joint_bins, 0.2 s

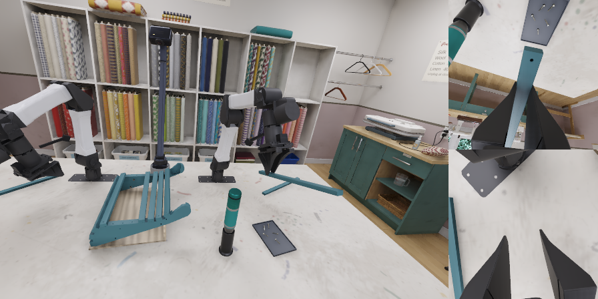R joints -29 -1 115 83 89 0, 193 -368 103, -25 16 -95, 49 87 2, 44. L joints -18 13 61 76 88 -3, 424 412 250, 48 11 -87, -24 97 0, 18. Camera 990 135 556, -91 18 -37, 15 98 11

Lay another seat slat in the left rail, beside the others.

88 132 133 125 135 105 149 149 124 120 135 130 149 27
